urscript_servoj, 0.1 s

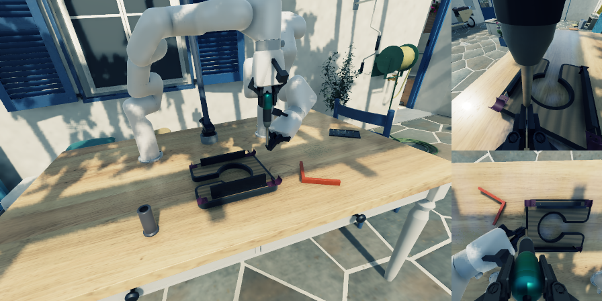R joints 40 29 17 65 -8 87 56, 443 141 315, 1 0 -100, -2 -100 0, 36. L joints 21 -6 -19 155 93 50 -144, 434 167 134, 33 -80 -49, -93 -38 0, 2. Camera 1072 -184 487, -86 22 -46, 29 95 -8
servoj([0.6996, 0.5060, 0.2918, 1.1305, -0.1449, 1.5196, 0.9816]) # right
rq_move(151) # right
servoj([0.3664, -0.1088, -0.3248, 2.7100, 1.6296, 0.8801, -2.5181]) # left
rq_move(250) # left

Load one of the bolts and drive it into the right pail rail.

servoj([0.7001, 0.5062, 0.2918, 1.1274, -0.1453, 1.5222, 0.9816]) # right
rq_move(255) # right
rq_move(210) # left
